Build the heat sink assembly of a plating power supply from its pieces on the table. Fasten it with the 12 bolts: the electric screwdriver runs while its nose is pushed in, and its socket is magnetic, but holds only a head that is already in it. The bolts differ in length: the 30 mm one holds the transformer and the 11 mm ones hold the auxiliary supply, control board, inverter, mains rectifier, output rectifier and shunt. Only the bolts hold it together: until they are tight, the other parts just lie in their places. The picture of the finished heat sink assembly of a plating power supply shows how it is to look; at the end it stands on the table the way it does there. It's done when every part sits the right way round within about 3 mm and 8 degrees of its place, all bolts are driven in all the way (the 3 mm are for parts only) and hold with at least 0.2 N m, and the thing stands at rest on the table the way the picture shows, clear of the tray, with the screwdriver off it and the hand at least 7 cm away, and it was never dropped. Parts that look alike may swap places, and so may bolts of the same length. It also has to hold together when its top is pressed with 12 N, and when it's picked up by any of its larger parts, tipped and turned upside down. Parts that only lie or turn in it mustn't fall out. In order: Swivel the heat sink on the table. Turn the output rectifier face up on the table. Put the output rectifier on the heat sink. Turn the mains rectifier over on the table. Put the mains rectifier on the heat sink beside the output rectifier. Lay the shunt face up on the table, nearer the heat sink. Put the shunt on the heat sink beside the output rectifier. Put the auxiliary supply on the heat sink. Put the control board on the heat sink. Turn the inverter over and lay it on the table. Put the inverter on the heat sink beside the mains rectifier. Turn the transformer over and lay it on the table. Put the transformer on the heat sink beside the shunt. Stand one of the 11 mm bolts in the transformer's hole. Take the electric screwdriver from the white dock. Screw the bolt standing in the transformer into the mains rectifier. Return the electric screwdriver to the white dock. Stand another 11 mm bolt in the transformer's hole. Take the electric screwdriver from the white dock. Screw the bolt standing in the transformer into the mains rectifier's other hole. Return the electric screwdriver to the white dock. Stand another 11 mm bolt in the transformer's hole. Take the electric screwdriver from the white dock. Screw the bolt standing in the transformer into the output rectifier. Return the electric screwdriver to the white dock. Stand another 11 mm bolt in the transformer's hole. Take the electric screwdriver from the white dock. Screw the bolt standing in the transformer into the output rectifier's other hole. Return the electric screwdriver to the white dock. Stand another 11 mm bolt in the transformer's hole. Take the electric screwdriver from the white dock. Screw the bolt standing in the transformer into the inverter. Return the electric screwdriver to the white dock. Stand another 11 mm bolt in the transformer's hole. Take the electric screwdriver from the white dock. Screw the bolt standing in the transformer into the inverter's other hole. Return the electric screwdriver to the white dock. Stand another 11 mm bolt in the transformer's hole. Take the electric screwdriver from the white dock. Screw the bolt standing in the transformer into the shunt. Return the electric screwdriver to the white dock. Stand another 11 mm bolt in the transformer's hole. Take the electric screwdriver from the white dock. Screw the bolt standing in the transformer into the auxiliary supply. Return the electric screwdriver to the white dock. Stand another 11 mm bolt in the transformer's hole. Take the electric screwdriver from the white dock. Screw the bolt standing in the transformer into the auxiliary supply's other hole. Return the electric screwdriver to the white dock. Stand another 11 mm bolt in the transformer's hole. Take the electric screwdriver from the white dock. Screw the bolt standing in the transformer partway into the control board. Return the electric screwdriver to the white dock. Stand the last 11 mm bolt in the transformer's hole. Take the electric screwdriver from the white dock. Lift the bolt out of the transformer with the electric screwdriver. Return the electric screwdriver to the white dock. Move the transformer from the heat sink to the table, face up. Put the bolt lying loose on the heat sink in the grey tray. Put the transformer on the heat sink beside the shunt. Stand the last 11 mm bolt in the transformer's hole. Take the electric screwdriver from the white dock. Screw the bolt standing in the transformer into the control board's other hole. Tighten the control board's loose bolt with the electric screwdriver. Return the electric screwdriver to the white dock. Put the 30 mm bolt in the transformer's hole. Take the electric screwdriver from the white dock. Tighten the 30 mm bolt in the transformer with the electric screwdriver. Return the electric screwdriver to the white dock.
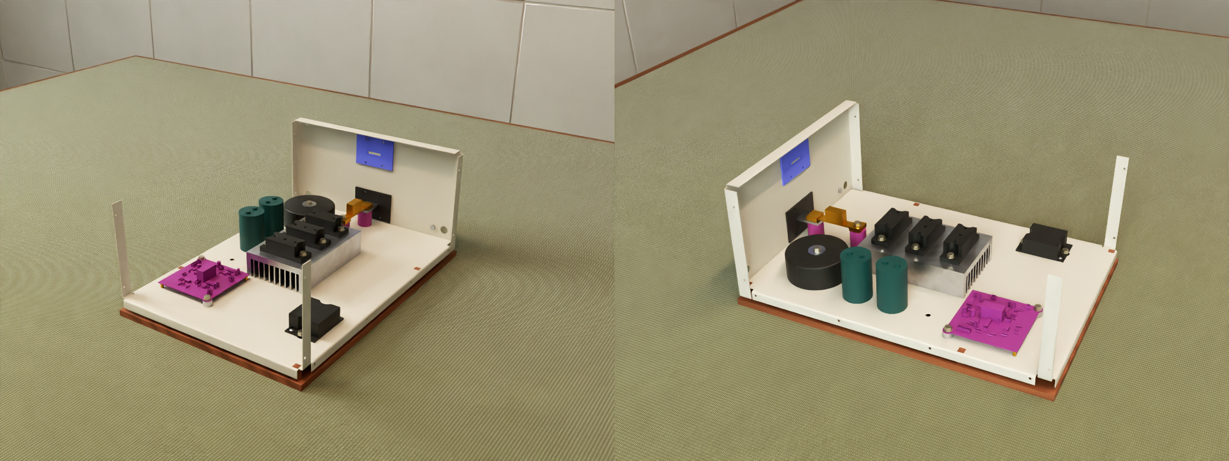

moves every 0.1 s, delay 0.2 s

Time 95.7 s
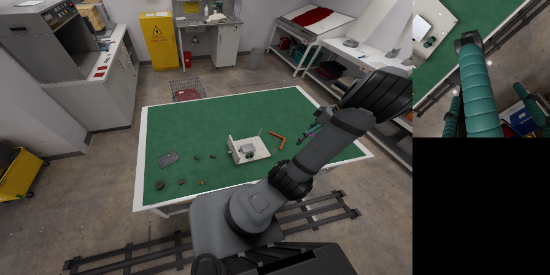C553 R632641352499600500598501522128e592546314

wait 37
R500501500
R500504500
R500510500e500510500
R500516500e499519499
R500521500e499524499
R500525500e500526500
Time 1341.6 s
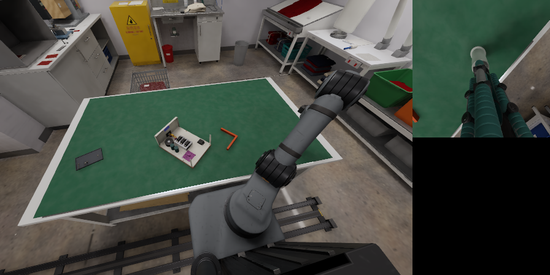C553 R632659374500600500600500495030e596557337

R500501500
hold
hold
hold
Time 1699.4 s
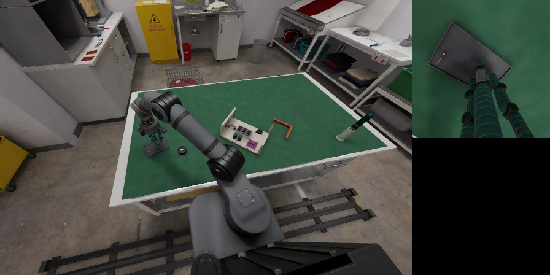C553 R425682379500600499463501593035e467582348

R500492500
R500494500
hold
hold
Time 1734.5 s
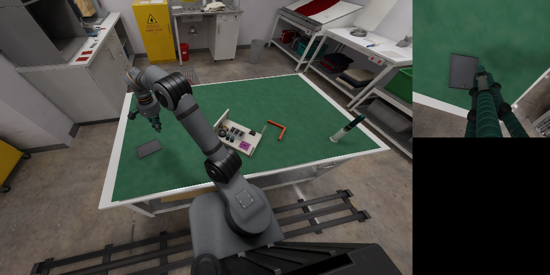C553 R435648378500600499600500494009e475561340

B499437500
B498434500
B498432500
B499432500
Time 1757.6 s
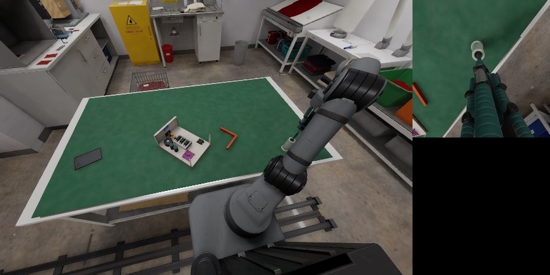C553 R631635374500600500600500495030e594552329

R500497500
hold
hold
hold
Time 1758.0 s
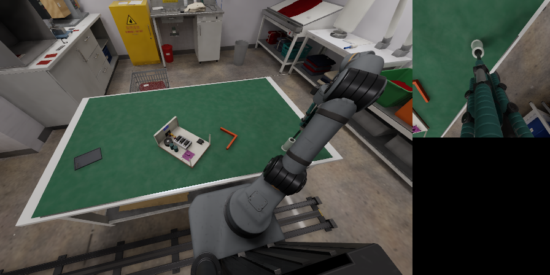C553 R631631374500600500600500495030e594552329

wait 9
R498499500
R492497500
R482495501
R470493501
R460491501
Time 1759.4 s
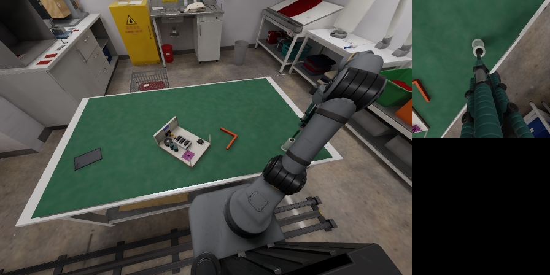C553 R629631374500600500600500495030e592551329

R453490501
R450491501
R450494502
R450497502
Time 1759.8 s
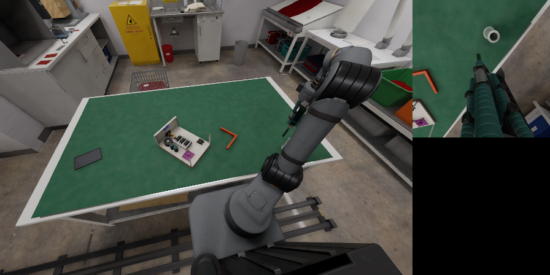C553 R611627375501600501600499495030e582545325

R450498502
R449499502
R449499502
R449499502
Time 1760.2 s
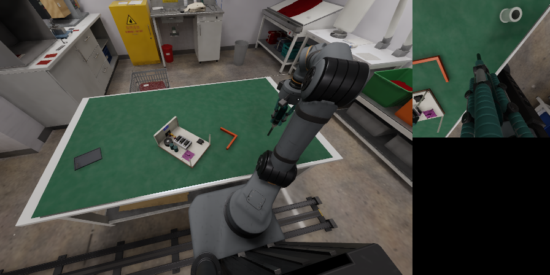C553 R589626375501600500600499495030e569542321

R450499502
R450499503
R450499502
R449499501
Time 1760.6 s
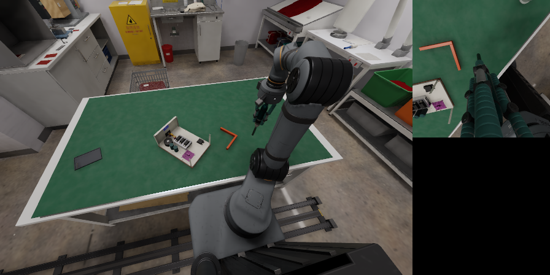C553 R567626376501600500600499495030e559540319

R449499502
R449500502
R449500502
R449499502
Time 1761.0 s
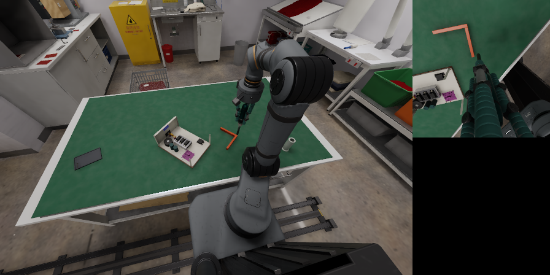C553 R544626377501600500600499494030e550540320

R449498502
R449499503
R449499502e479503510
R449499502
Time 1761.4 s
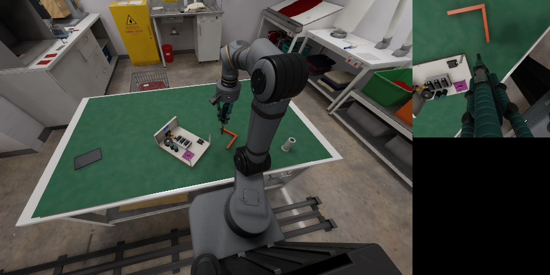C553 R522626378501600499600499495030e540540323

R450499502
R449499502
R449499502
R450499502
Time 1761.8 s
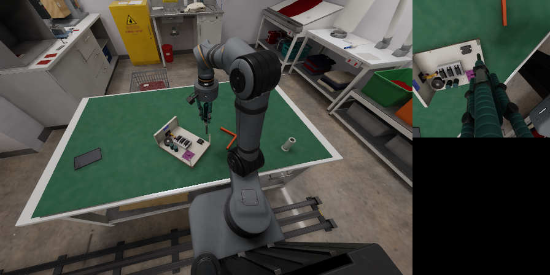C553 R500626379501600499600499495030e529541328

R450499502
R451500502
R451502502
R452507502
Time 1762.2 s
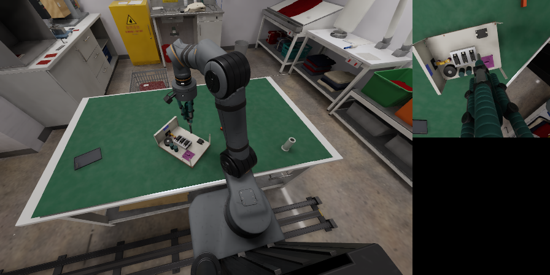C553 R477626379501600499600499495030e514544334

R454513502
R457520502
R459524502
R463526501
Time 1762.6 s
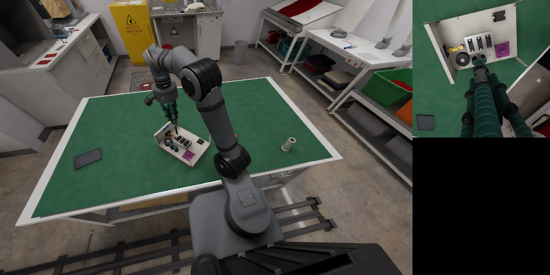C553 R459629380501600498600499495030e498550339

R470524501
R479519501
R489511502
R496506501
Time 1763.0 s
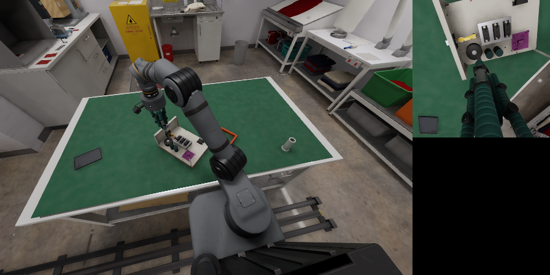C553 R442642380501600499600499495030e485558342

hold
hold
hold
hold
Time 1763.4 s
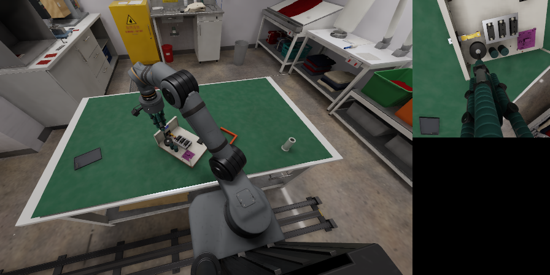C553 R440644381500600499600499495030e483560343

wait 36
R500500500
R501502500
R501503501
R501504501
R501504501
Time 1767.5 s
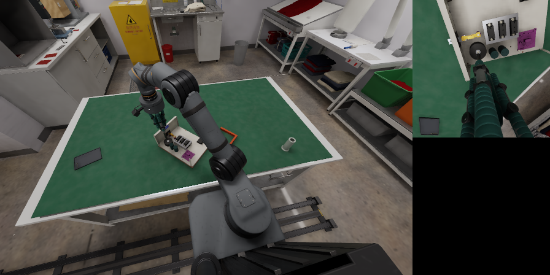C553 R440645381501600499600499495030e483560343

R501504501
R501502501
R501501500
R501501499
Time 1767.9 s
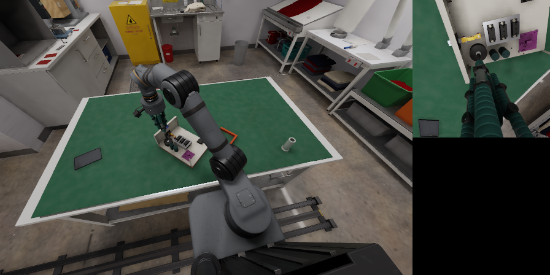C553 R440647381501600499600499495030e483561344

hold
R500500500
hold
R500500500
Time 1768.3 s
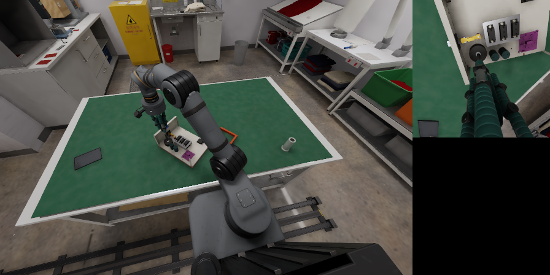C553 R440648381501600499600499495030e483561344

R500501500
hold
R500500500
R500500500
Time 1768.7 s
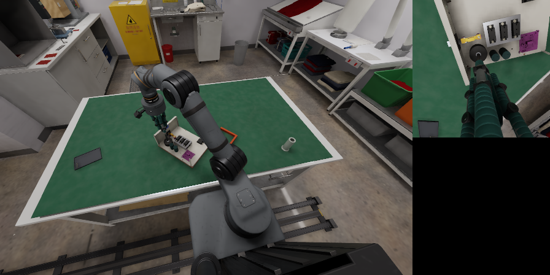C553 R440649381501600499600499495030e483561344

R500499500
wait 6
R500500499
R501503499
R501505499
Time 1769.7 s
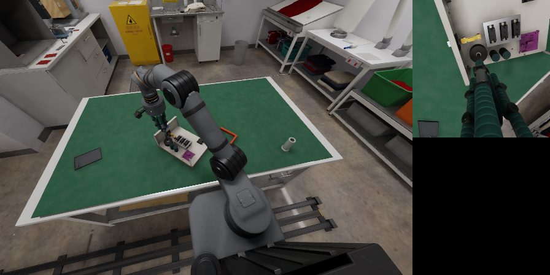C553 R440649382501600499600499495030e483561344

hold
hold
hold
hold
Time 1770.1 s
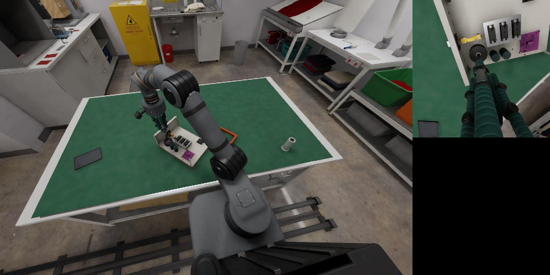C553 R440649381500600500600500495030e483561344

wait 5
R500502501
R500501501
R500499501
R500497500
R500495500
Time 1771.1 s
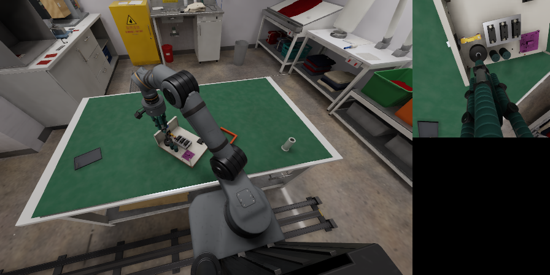C553 R440649382500600499600500495030e483561344

R501492500
R500491500
R500491500
R500492500
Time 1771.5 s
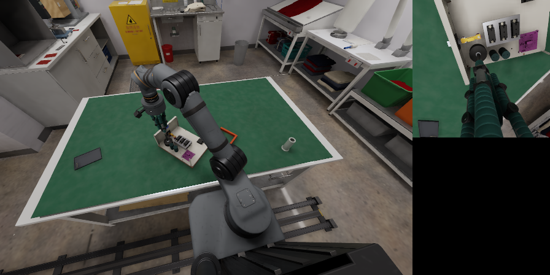C553 R441647381500600499600499495030e483561344

R500494500
hold
R500498500
hold
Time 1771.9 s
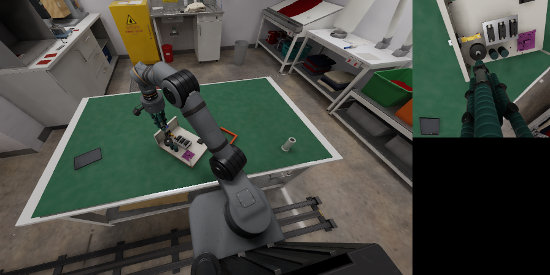C553 R440644381500600499600499495030e483560343

hold
hold
hold
hold
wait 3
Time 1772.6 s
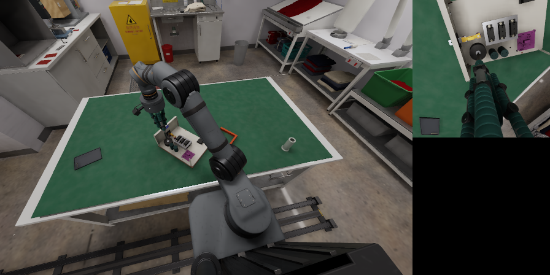C553 R440644381501600499600499495030e483560343

hold
hold
hold
hold
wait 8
